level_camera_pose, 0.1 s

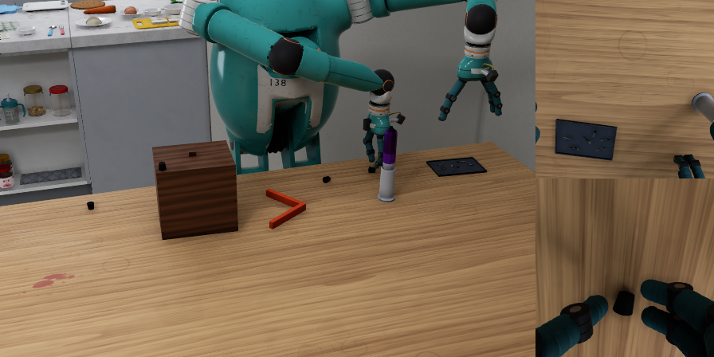R 303 852 1812, 0 100 0, 41 0 -91, 24, tips 0 -21 145, 12 20 146, -12 20 147. L 504 638 1638, 1 100 0, -96 1 -26, 126, tips 0 75 145, 12 -74 147, -12 -74 147. Base. Camera 1650, -1 45 89, 100 1 0
R576713703500600500541500409024t500500500i500500500m500500500 L626660660501600500404501474126t500500500i500500500m500500500 B500500500

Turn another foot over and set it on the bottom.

R576714703501600500547499412024 L626660660501600500404501473126
